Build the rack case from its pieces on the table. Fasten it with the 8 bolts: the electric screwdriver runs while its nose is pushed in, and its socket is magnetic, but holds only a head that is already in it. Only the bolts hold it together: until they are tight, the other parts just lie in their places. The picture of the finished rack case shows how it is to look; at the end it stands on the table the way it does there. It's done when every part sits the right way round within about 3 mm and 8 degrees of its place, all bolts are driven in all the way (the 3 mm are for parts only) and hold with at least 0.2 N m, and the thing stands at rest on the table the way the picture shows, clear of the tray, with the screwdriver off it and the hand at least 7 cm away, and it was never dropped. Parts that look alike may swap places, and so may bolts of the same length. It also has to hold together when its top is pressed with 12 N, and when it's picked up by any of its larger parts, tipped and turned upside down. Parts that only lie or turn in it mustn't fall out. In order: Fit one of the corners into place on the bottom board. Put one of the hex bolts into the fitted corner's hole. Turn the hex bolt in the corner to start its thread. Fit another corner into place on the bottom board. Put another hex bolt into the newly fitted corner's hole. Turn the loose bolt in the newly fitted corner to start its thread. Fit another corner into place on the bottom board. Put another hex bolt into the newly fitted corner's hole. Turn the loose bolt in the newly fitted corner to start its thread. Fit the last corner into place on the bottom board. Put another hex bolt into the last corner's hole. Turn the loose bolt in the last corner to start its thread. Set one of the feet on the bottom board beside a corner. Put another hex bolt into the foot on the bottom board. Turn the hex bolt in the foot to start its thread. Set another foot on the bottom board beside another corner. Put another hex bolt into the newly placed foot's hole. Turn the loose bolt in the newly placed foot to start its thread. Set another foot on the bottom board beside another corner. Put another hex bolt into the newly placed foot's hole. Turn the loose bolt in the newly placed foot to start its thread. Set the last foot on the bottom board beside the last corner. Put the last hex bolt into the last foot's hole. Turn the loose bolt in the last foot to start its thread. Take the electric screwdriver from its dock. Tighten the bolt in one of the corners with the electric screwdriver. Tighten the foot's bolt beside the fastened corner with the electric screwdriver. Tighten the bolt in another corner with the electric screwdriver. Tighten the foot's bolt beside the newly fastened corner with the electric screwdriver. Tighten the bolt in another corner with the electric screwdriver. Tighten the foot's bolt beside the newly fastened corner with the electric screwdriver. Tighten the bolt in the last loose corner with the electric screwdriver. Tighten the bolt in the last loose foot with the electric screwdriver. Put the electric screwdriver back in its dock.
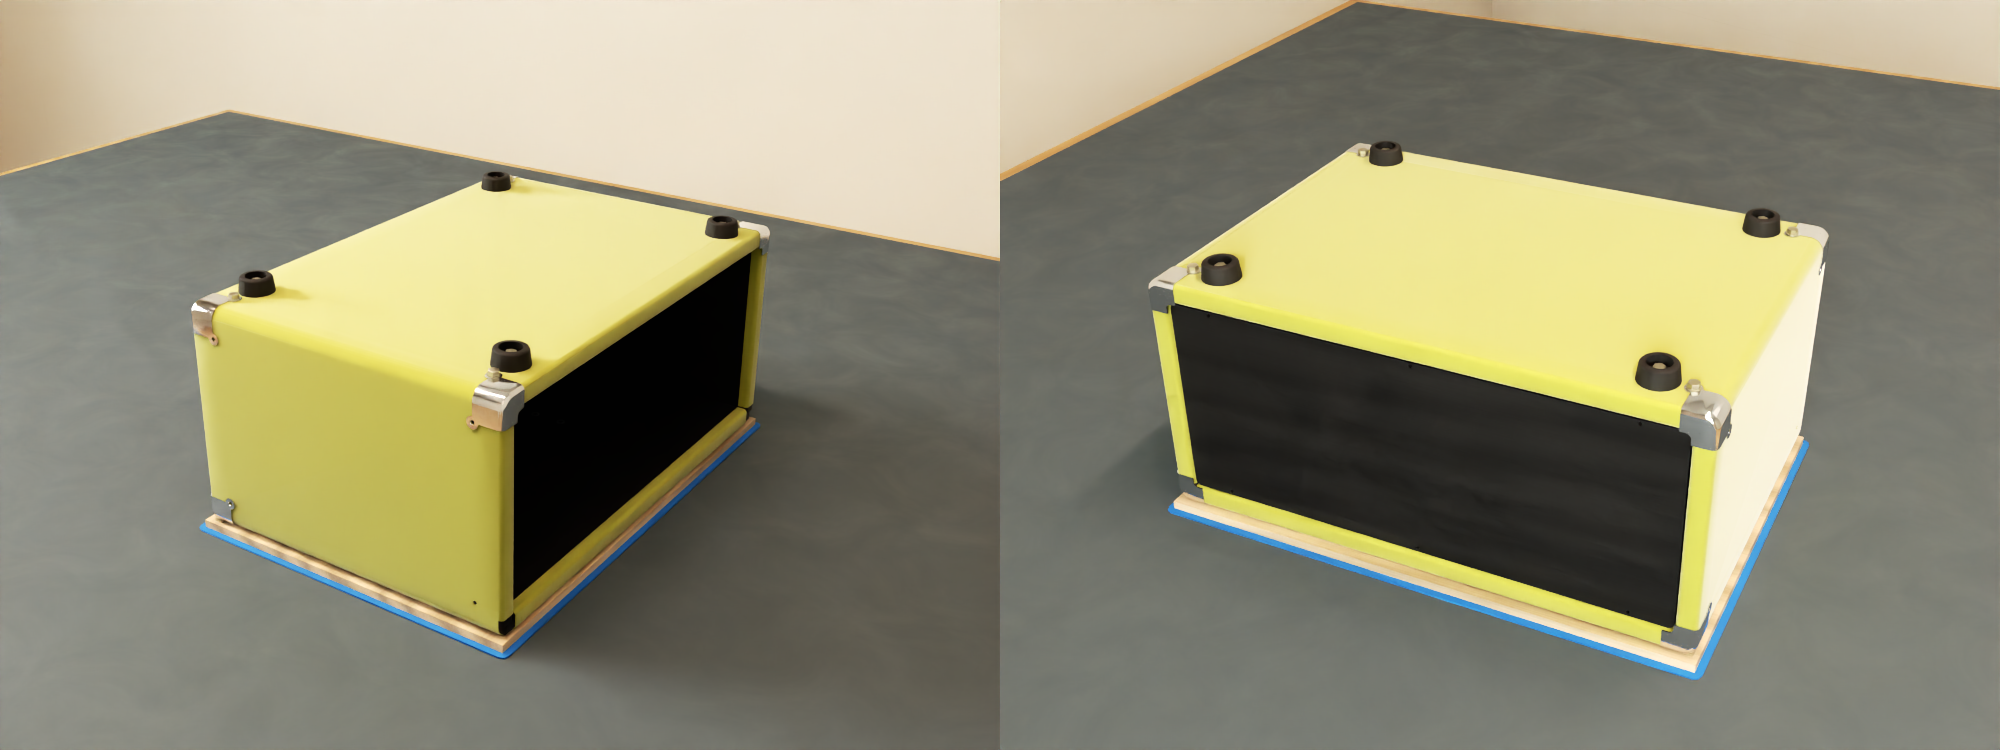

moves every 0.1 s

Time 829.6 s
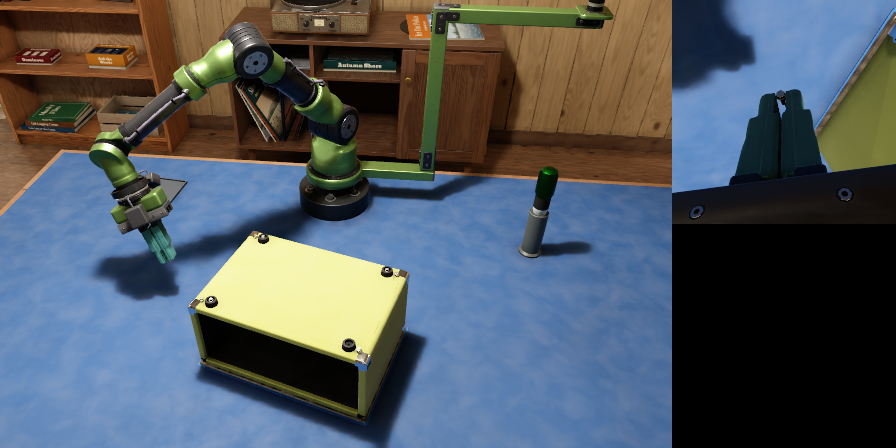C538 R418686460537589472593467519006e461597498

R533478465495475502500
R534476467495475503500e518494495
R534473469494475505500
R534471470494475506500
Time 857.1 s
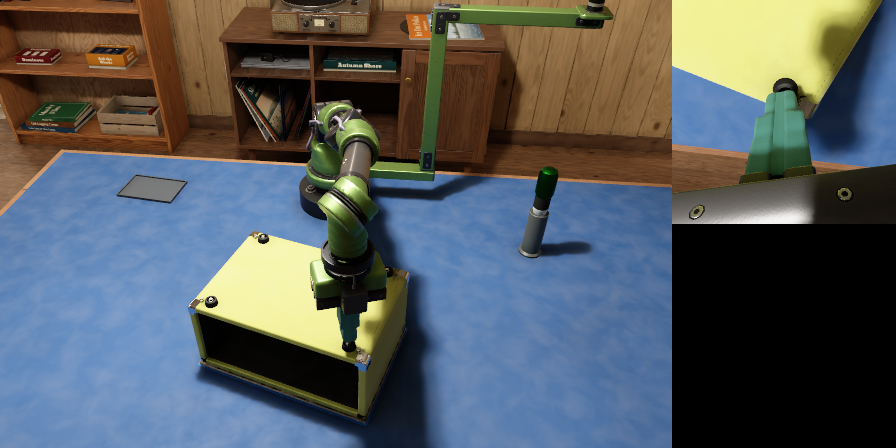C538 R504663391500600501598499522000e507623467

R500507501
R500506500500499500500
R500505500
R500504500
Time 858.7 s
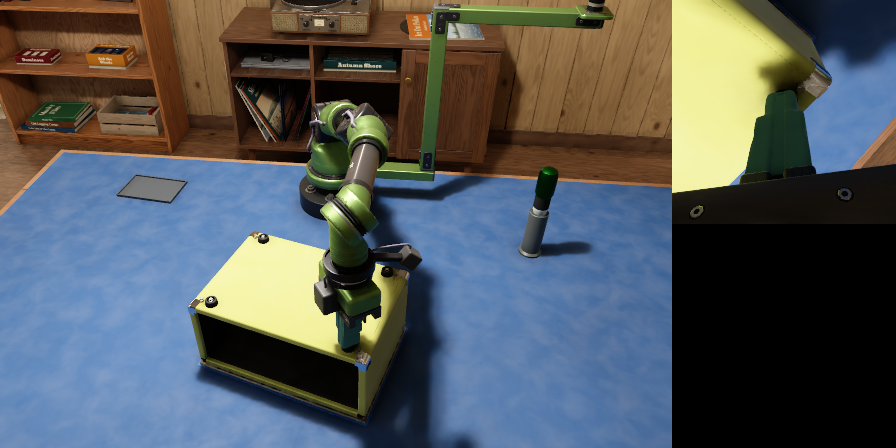C538 R504667391500600500537500407000e511622468

R499502500501551499500
R500502500500552500500
R499502500500552500500
R499502500500552500500
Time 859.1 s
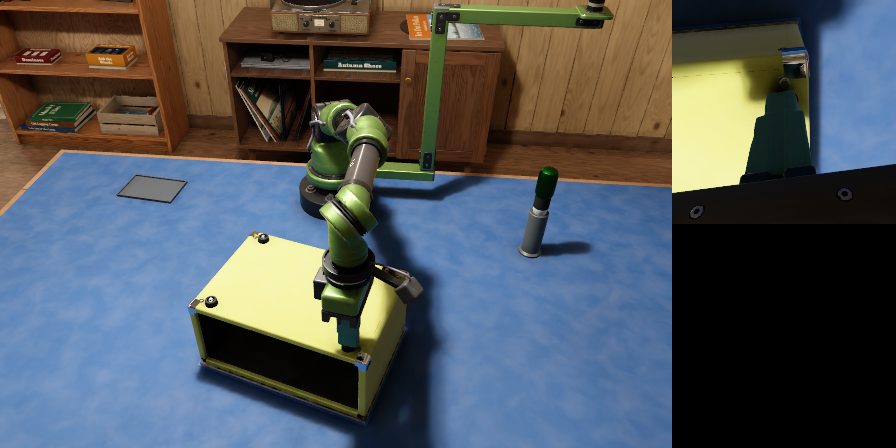C538 R504667391500600500471500404000e511622468

R499502500501552500500
R500501500501551500500
R500501500501551500500
R500502500500552500500
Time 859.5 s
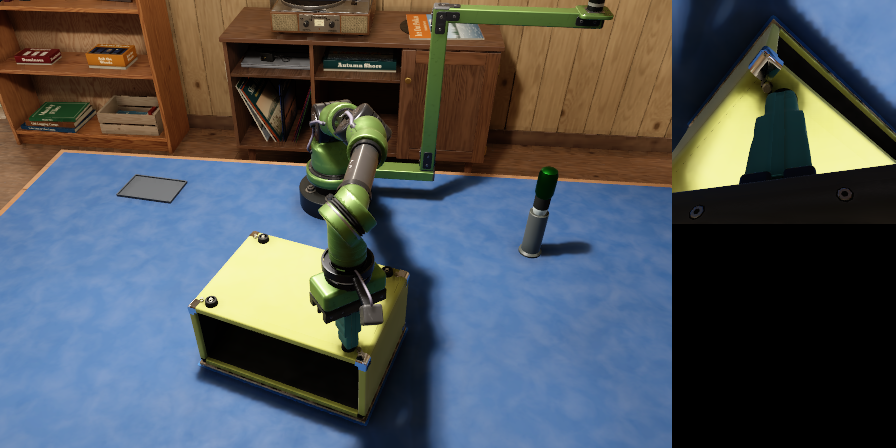C538 R504667391500600500408500460000e511622468

R500502500500551500500
R500502500501551500500
R500502500501551500500
R500502500501551500500
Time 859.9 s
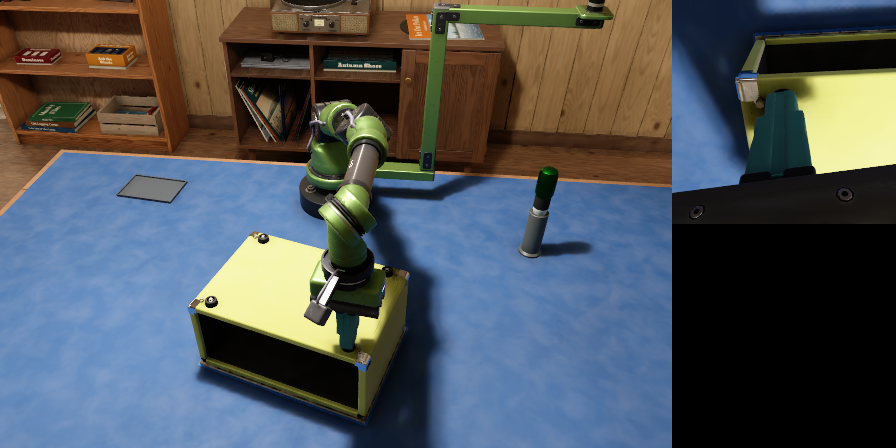C538 R504667391500600500406500535000e511622468

R500502500501551500500
R500502500501551500500
R500502500500551500500
R500502500500551500500
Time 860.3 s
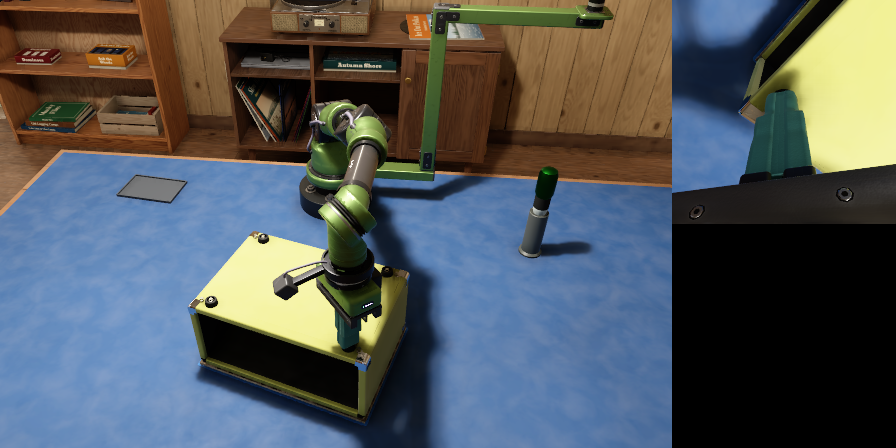C538 R504667391500600500457500590000e511622468

R500502500501551500500
R500502500501551500500
R500502501501551500500
R501502500500551500500
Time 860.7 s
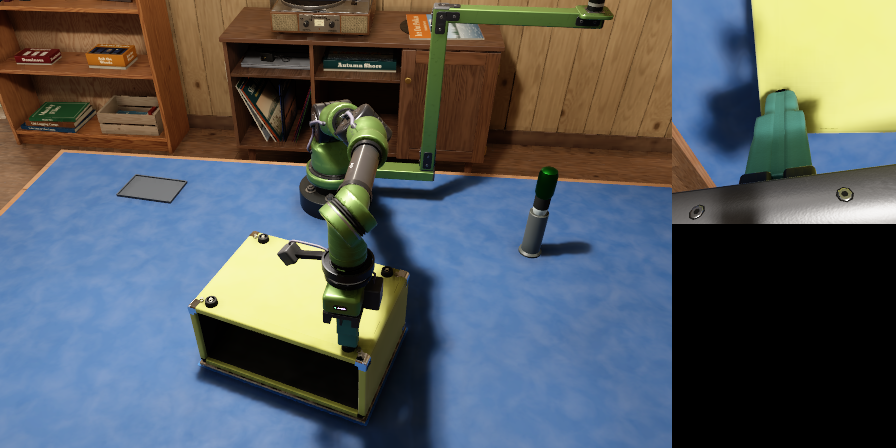C538 R504667391500600500532500595000e511622468

R501502500500549500500
R500502500501532500500
R500502500501512500500
hold
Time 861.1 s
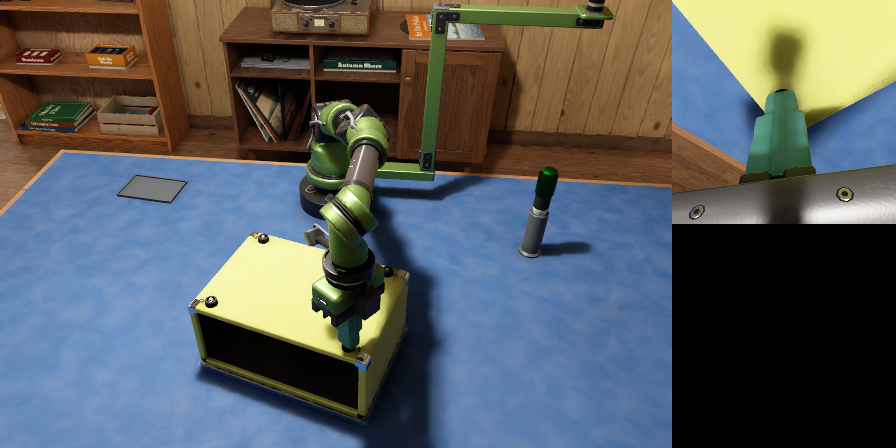C538 R504667391500600501572500569000e511622468

hold
hold
hold
hold
R500500500
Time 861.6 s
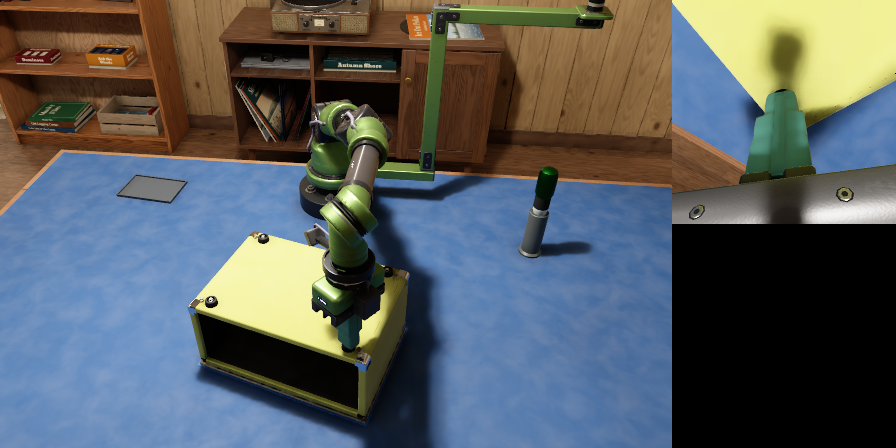C538 R504667391500600501572500569000e511622468

R500498500500499500500
R500497500500484500500
R500497500500464500500
R500498500500452500500
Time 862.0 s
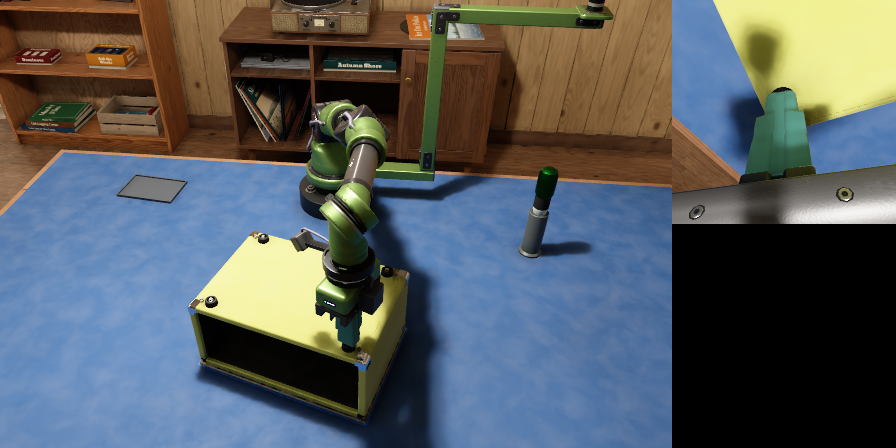C538 R504666391500600501544500590000e510622468

R500499500499449500500
R500500500499449500500
R500500500500449500500
R500500500500449500500
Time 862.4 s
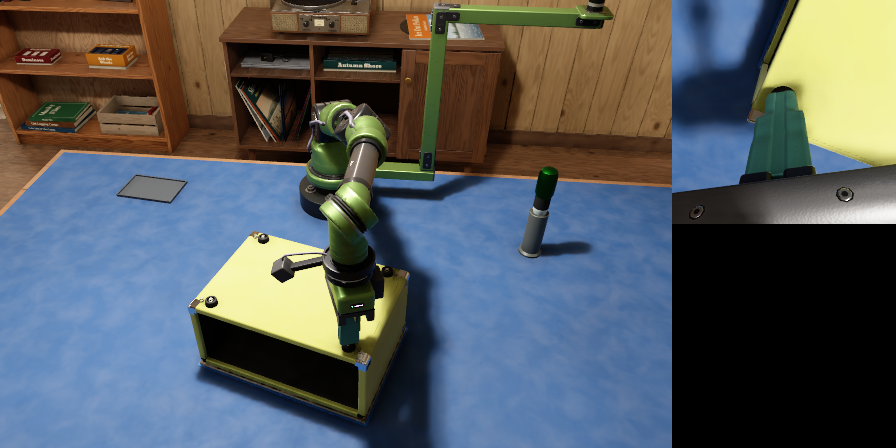C538 R504666391499600500469499595000e511622468

R500500500500449500500
R500500500500449500500
R500500500500449500500
R500500500499449500500
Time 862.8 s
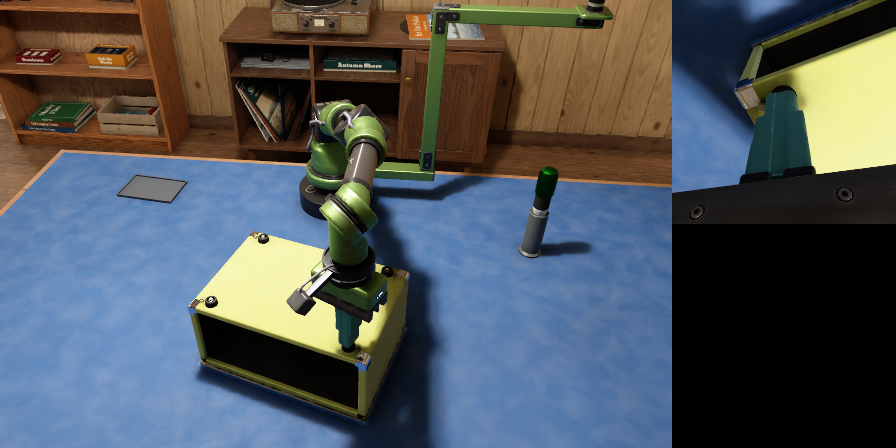C538 R504666392500600500412499547000e510622468

R500500499499449500500
R500500499500449500500
R500501500500449500500
R500501500500449500500
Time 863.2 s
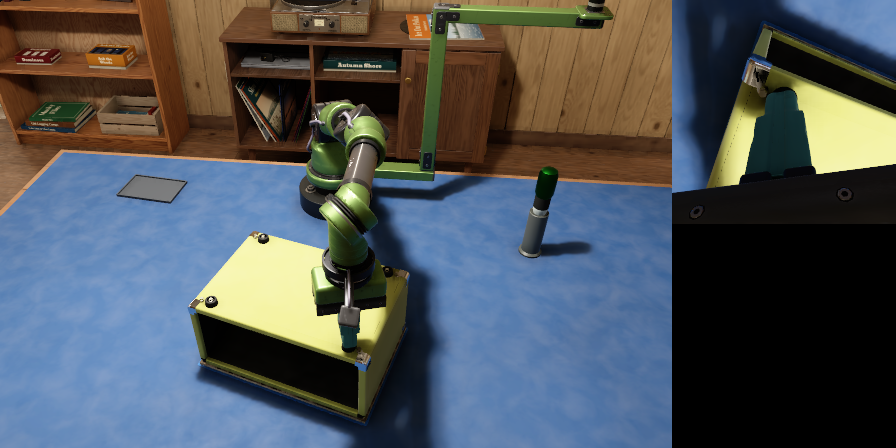C538 R504667391500600500404500473000e510622468

R500500500500449500500
R500500500500449500500
R500499500499449500500
R500499500499449500500
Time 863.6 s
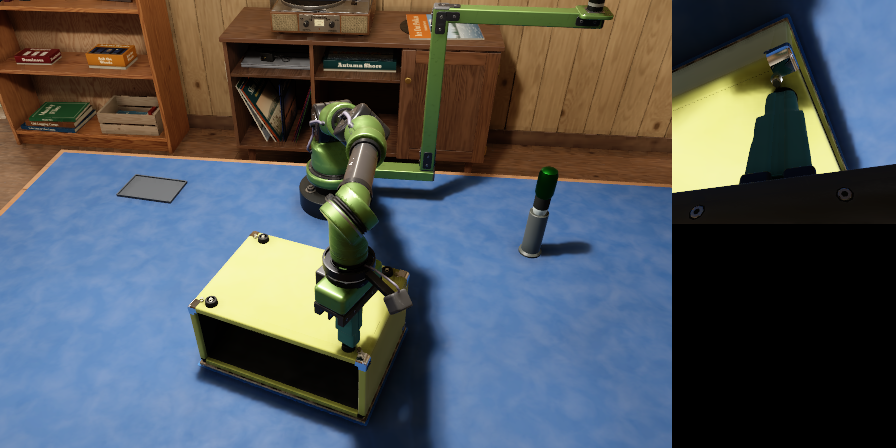C538 R504666391500600500450500413000e510622468

R500500500500449500500
R500500500500449500500
R499500500500449500500
R500500500500449500500
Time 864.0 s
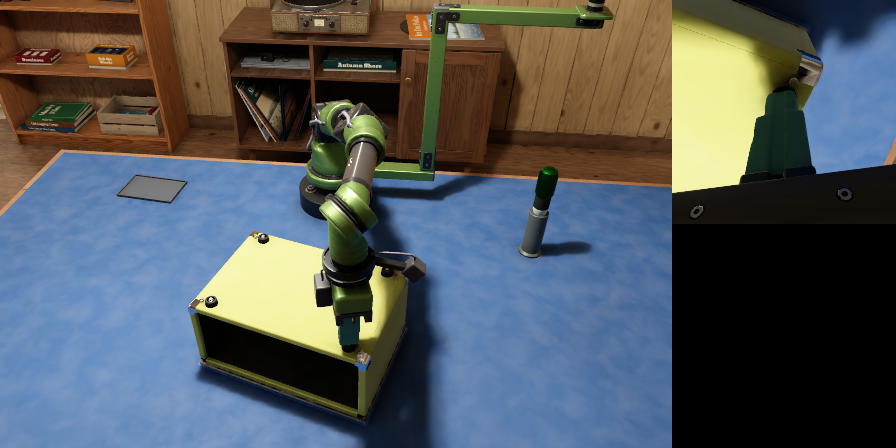C538 R503666391500600500524500403000e510622468

R500500500500449500500
R500500500500449500500
R500500500500449500500
R500500500500449500500
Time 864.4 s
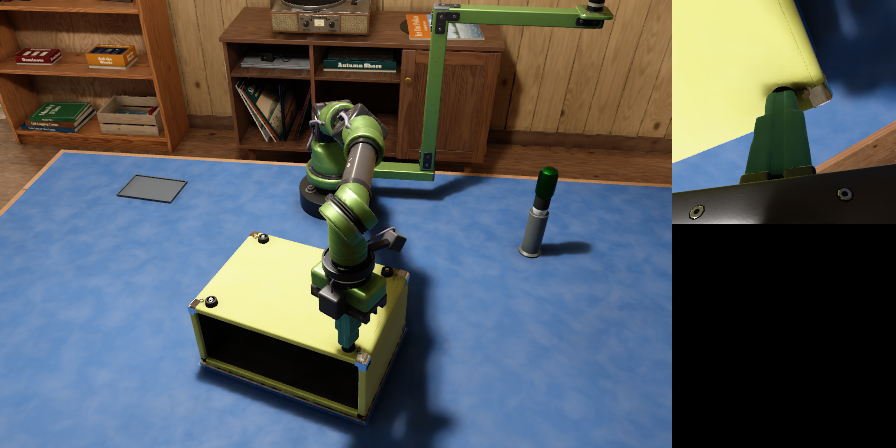C538 R504666391500600500585500447000e509622468

R500500500500449500500
R500500500500449500500
R500500500500449500500
R500501500499464500500
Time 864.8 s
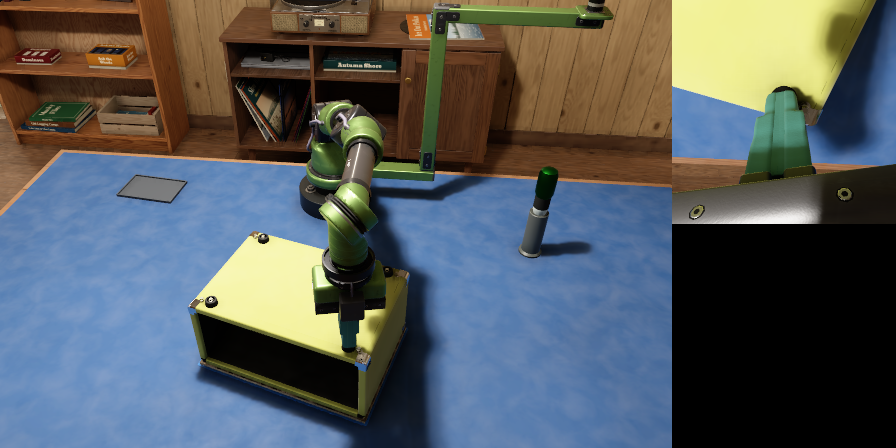C538 R504666391500600501598500518000e509622467

R500503500499485500500
R501503500500497500500
R500503500
R500502500500516500500
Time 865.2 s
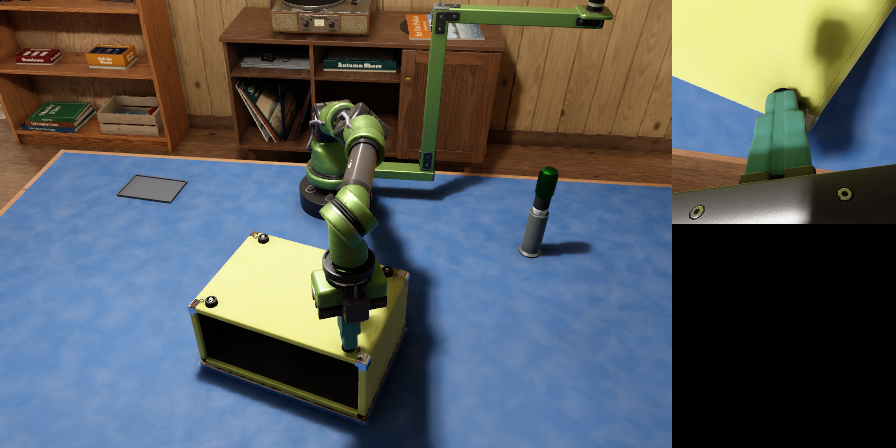C538 R504667391500600500598500522000e510622468

R500502501500537500500
R500502501501548500500
R500502500501551500500
R499502500501552500500
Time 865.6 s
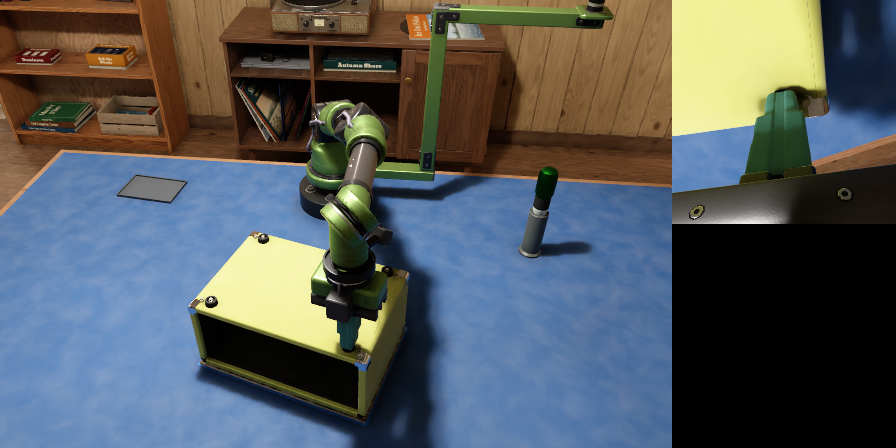C538 R504667391500600500593500463000e510622468

R499502500500552500500
R499502500500552500500
R500502500501552500500
R500502500501552500500
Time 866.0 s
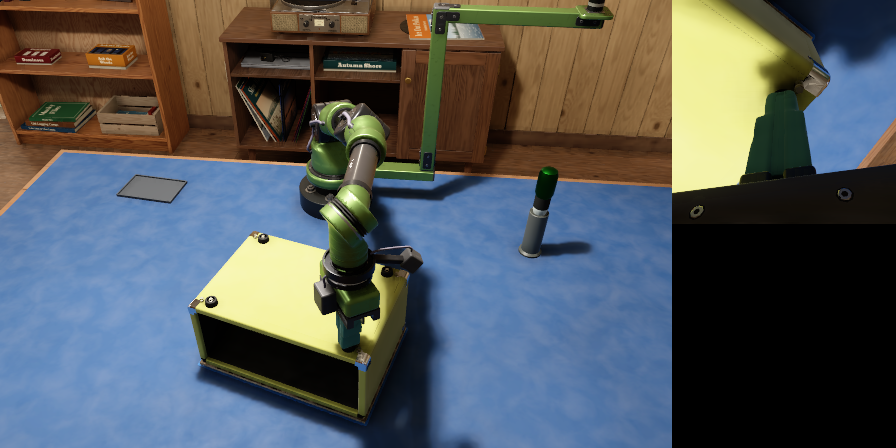C538 R504667391500600500532500405000e510622468

R500502501500552500500
R500502501500552500500
R500502500501552500500
R499502500501552500500
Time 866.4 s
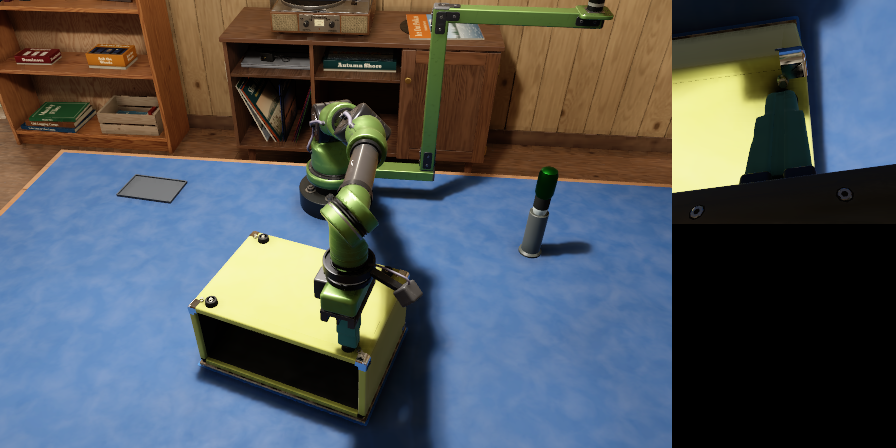C538 R504667391500600500457500410000e511622468

R499502500500552500500
R500502500500552500500
R500502501500552500500
R500502501501551500500
